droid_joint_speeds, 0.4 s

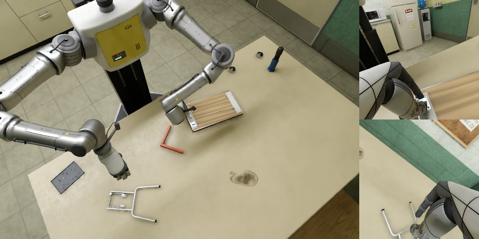R joints 80 81 -81 111 -114 55 -122, 605 -298 998, 0 0 -100, 100 0 0, 7, tips 16 34 134, 17 67 135, 7 47 80, -11 44 71. L joints 72 31 -94 109 105 -97 -92, 412 145 795, 6 41 -91, 98 -21 -3, 0, tips 17 -39 134, 18 -60 135, 7 -48 68, -11 -47 60. Torso joints 724. Base. Camera 961 -219 1894, -41 23 -88, 57 82 -5

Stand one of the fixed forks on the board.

[0.00, 0.00, 0.00, 0.00, 0.00, 0.00, 0.00, 0.93, 0.000, 0.000, 0.000, 0.000, 0.000, 0.000, 0.000, 0.000, 0.000, 0.000, 0.000, 0.000, 0.00, 0.00, 0.00, 0.00, 0.00, 0.00, 0.00, 0.94, -0.001, 0.006, 0.003, -0.001, -0.007, -0.001, -0.001, 0.001, 0.024, 0.000, 0.004, 0.019, 0.000, 0.000, 0.000, 0.000]
